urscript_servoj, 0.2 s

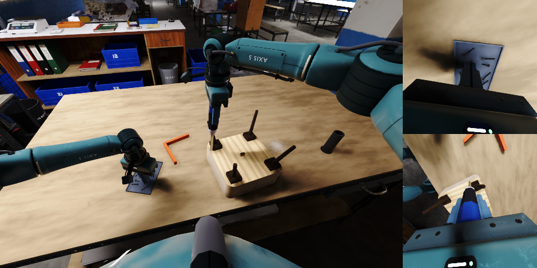R joints 99 8 -99 63 -79 87 -46, 549 -23 245, 1 0 -100, 99 17 1, 31. L joints 62 46 -88 94 -111 74 -143, 452 227 15, 0 0 -100, 23 97 0, 2. Torso joints 404. Base. Head 2 43. Camera 111 3 577, 73 3 -68, 4 -100 0
servoj([1.7277, 0.1475, -1.7305, 1.1070, -1.3724, 1.5148, -0.7978]) # right
rq_move(182) # right
servoj([1.0865, 0.7967, -1.5298, 1.6332, -1.9366, 1.2930, -2.4952]) # left
rq_move(250) # left
set_torso([0.404])
set_base([0.000, 0.000, 0.0000])
set_head([0.0357, 0.7520])

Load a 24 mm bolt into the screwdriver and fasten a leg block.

servoj([1.7193, 0.1471, -1.7341, 1.1059, -1.3747, 1.5078, -0.7990]) # right
rq_move(254) # right
servoj([1.0857, 0.7955, -1.5299, 1.6301, -1.9346, 1.2920, -2.4970]) # left
rq_move(246) # left
set_base([0.000, 0.000, -0.0005])
set_head([0.0386, 0.7517])
